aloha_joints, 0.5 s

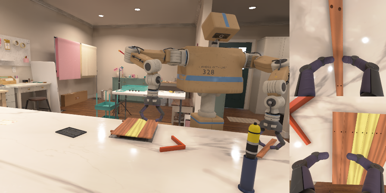R joints 100 78 -118 120 -72 -8 -123, 265 -449 89, 0 0 -100, -30 -95 0, 42, tips 0 -29 130, 0 29 131. L joints 84 -1 -120 59 -60 8 12, 437 117 9, 0 0 -100, 80 61 0, 18, tips 0 18 130, 0 -16 130. Torso joints 507. Base. Camera 1193 -591 378, -98 11 -16, 10 99 4
[1.464, -0.014, -2.100, 1.034, -1.041, 0.144, 0.203, 0.14, 0.000, 0.018, 0.130, 0.000, -0.016, 0.130, 1.742, 1.363, -2.057, 2.092, -1.261, -0.143, -2.141, 0.33, 0.000, -0.029, 0.130, 0.000, 0.029, 0.131, 0.507, 0.000, 0.000, 0.000]

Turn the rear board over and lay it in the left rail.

[1.554, 0.030, -2.040, 1.149, -1.118, 0.150, 0.244, 0.02, 0.000, 0.005, 0.123, 0.000, 0.005, 0.118, 1.742, 1.363, -2.057, 2.091, -1.260, -0.143, -2.142, 0.33, 0.000, -0.029, 0.130, 0.000, 0.029, 0.131, 0.507, 0.000, 0.000, 0.000]
